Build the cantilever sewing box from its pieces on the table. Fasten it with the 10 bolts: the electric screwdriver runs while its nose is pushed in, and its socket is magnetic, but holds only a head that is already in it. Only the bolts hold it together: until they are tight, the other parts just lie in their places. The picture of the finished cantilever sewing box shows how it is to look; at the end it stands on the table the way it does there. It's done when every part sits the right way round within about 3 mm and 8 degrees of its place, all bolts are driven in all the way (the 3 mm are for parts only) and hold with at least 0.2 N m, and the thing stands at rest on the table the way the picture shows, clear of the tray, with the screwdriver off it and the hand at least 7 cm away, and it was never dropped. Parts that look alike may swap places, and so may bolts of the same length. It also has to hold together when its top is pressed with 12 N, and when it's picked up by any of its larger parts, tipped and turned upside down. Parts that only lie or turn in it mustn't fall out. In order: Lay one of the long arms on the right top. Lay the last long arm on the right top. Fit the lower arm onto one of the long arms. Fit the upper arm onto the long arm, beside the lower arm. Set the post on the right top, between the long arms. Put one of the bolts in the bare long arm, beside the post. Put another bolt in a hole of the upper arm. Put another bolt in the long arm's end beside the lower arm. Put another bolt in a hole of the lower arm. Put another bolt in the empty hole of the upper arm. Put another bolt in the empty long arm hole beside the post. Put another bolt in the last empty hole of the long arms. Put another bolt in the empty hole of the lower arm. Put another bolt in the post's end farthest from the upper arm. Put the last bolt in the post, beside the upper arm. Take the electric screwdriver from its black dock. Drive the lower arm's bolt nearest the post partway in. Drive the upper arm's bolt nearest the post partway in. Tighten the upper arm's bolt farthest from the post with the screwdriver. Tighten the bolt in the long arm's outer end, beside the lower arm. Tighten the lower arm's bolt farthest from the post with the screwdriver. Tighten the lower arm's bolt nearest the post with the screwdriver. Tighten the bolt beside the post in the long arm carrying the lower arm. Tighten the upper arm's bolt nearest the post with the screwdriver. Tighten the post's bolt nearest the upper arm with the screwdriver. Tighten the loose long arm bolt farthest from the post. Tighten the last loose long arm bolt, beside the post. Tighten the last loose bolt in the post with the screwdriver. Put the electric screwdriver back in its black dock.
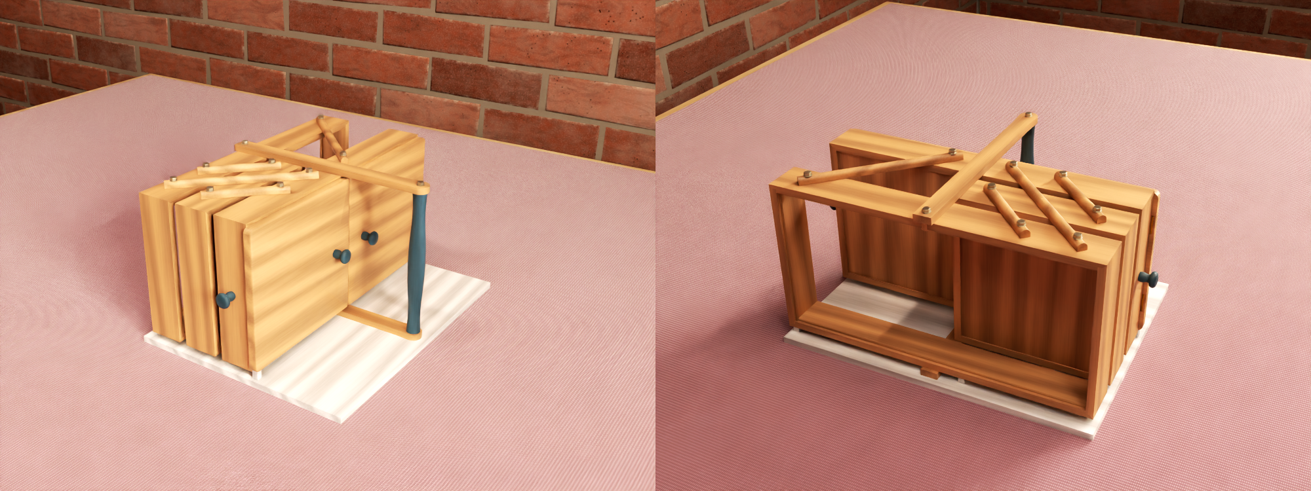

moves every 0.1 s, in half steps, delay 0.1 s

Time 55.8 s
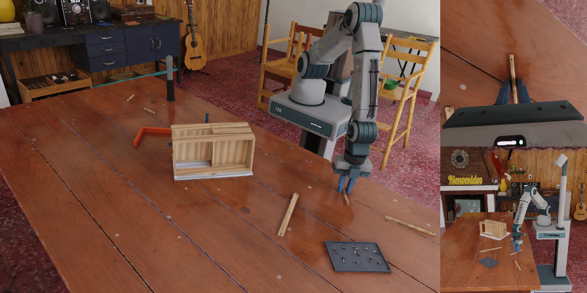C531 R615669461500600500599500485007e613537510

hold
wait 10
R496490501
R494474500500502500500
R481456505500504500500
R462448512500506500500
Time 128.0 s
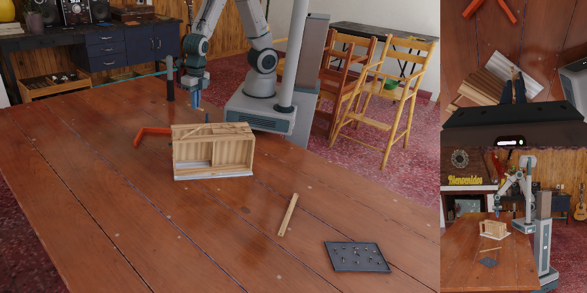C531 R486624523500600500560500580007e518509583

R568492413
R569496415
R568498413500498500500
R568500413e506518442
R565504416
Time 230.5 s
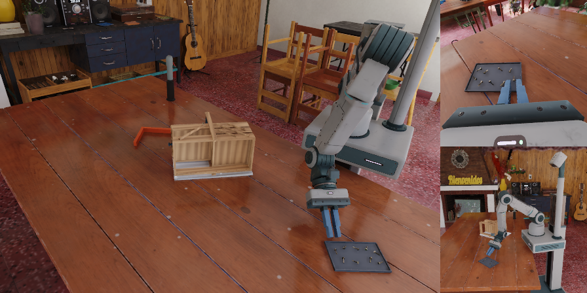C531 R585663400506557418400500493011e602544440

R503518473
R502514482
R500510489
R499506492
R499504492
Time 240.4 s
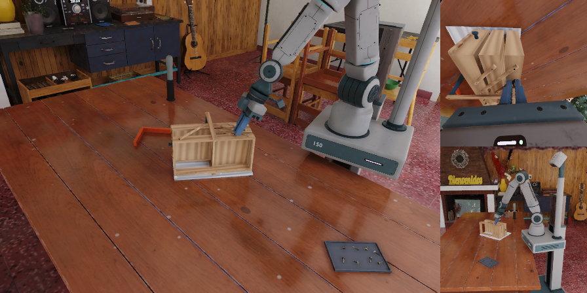C531 R519628485458590489527501404006e598507498

hold
hold
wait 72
R500502500
R500504500
R501506502
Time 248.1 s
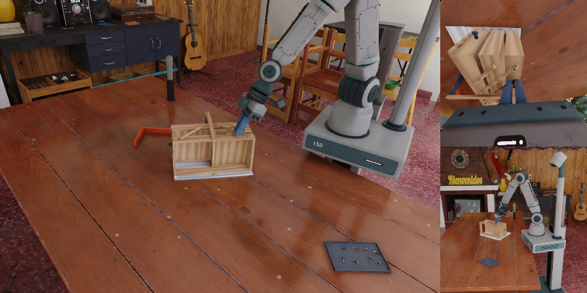C531 R519629485458590489526501404006e598507498

R501504502500500500505
hold
hold
hold
R500492500
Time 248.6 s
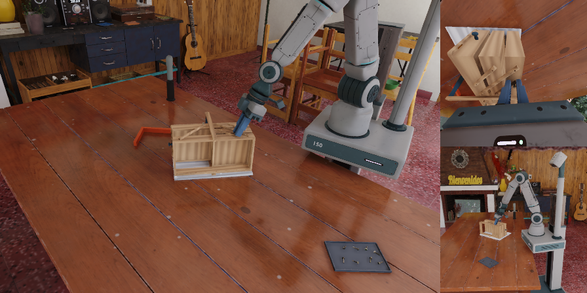C531 R519629485458590489527501404011e598507498

R500478500
R506466493500502496500
R518464485503508486500
R530472472505514479500
R550490456507518472500
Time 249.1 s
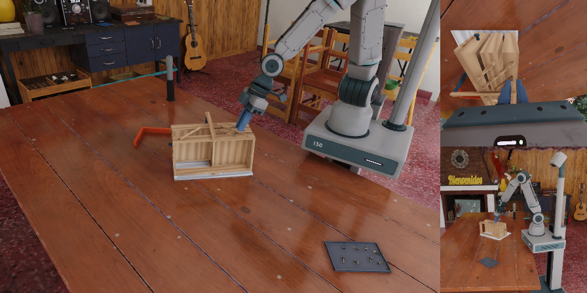C531 R523622482465593492522500402011e606506493

R566508441506520470500
R576520429505522468500
R579528426505522466500
R579536426502522465500
R578540428500522466500
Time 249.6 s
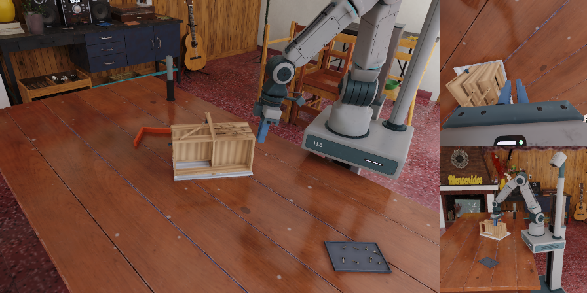C531 R541627465492600500503501400011e610510479

R579540430500520466500
R579538432498520467500
R577538431496522465500
R573538428494522466500
R571538427492520467500e481534454
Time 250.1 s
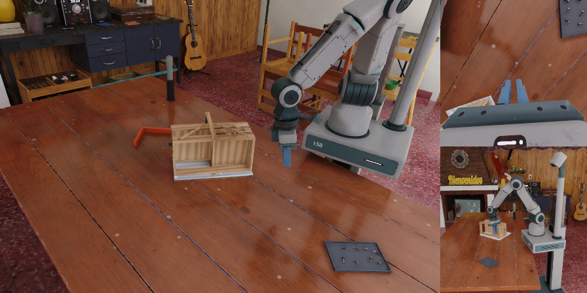C531 R561637448521598498485501401011e607516467

R570538425492520467500
R571536422490522467500
R571534422490522467500
R570532425488522468500
R568532426486522469500
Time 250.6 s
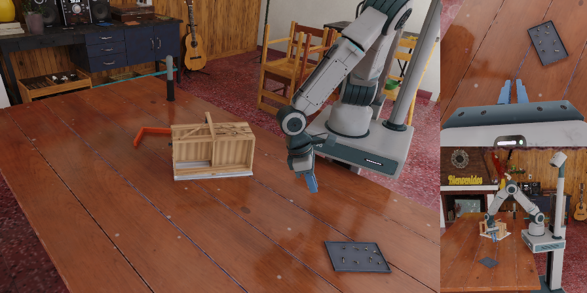C531 R579646428546587485467501406011e602525457

R566532424484522470500
R566532424484522470500
R566532424484522470500e477544468
R566530424483522472500
R565530427481522473500
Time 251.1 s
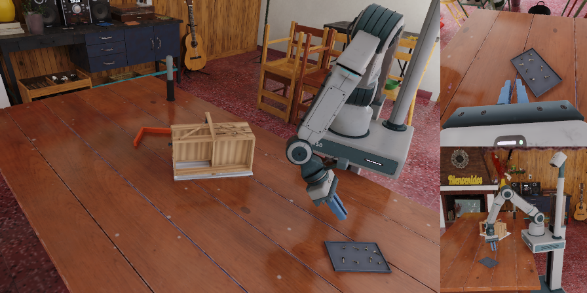C531 R597655409563570465450502413011e596536449

R555528437483520477500
R537526456487514483500
R521520475493508492500
R508512488
hold
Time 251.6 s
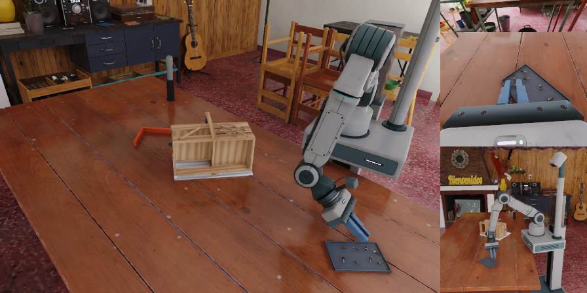C531 R606660399567558453442501419011e592544444

R498500501498500501500
hold
hold
hold
hold
R500500500
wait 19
R502500499
R508506493
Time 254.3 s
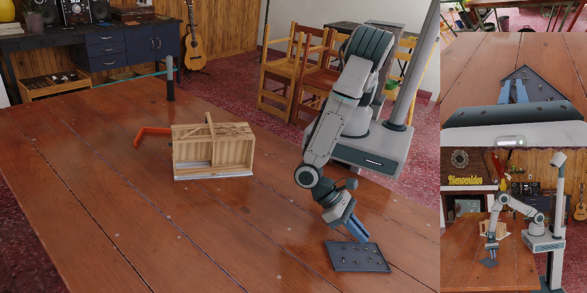C531 R606661399567558453442500419011e592544444

R517514487500502500500
R523522483
R528524483500502500500e514518480
R522520485
R515514488500502500500
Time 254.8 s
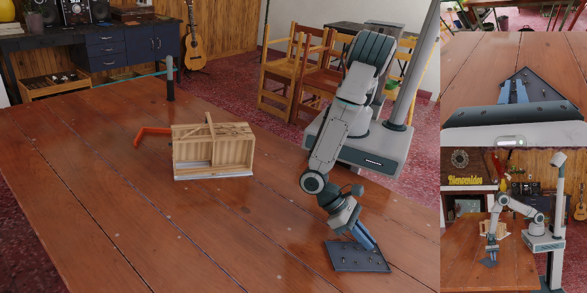C531 R611665396566558452441501419011e594548441

R508508493
R507506495
R507506495
R505504496
hold
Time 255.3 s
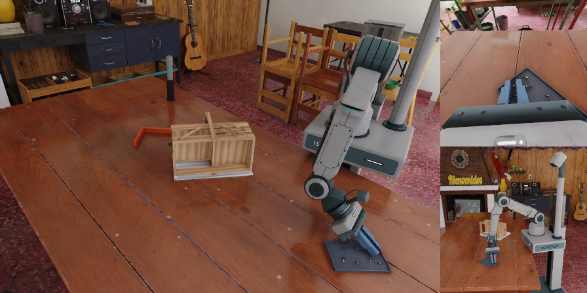C531 R613667394566557451440500420011e595549440

R502506499500500500497
R500506500501500502497
R500506500501500502497
hold
hold
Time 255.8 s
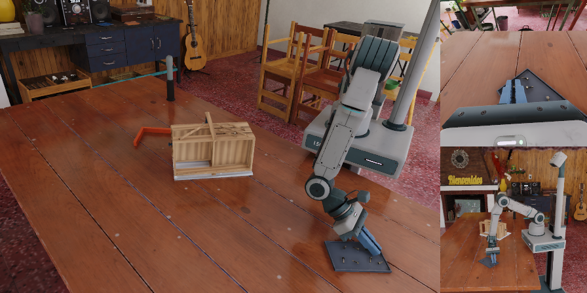C531 R613667394566557451441500420006e595549440

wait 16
R499498498
R499484498503500501500
R494464507505496507500
R482450526510488515500
R467450549515482522500
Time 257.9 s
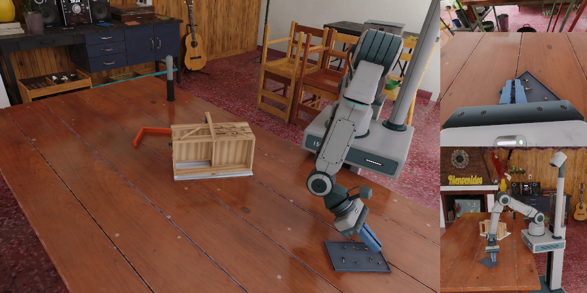C531 R612661396565562456443500418006e598542443

R449458568518478525500
R434464582517478528500e529446538
R430466586516478530500
R430464586516478530500
R429462584516478530500
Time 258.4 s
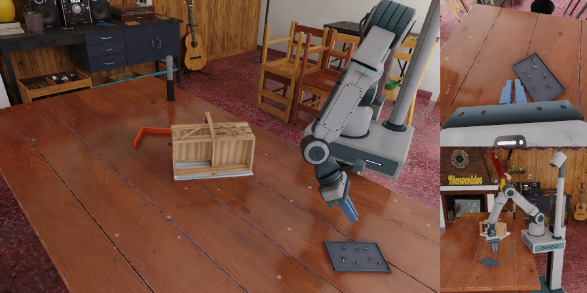C531 R597651415553581476459500409006e605528453

R425462585514478531500
R426464587512478532500
R426466587512476532500
R426466583510476533500
R426464581508478533500e525466540
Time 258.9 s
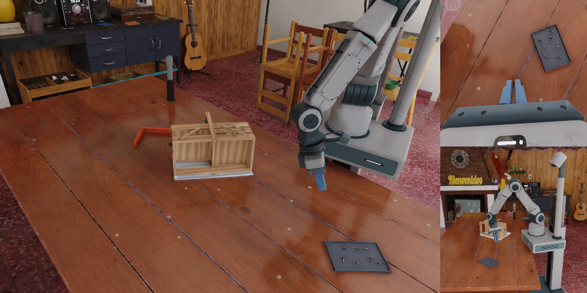C531 R578641436532595493478500403006e609517465

R426464581508478533500
R426464581506478534500
R424466582506478534500
R423464584504478535500
R424462584502478535500
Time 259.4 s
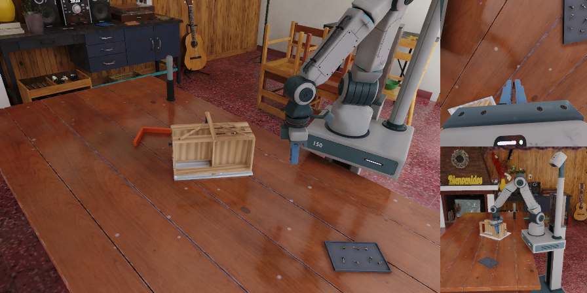C531 R559632456503600500496500400006e614509477

R424460582500478534500
R426460581500478534500
R425464579500478534500
R426466577498478535500
R431476573495480532500
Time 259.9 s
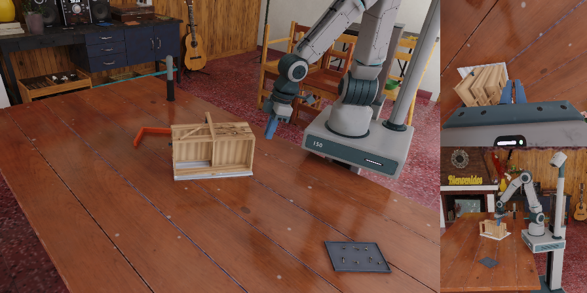C531 R540622476474597497515501401006e615503495

R438492563494480530500
R450508549496484525500
R471522526497490516500
R490526508499496509500
R500518500
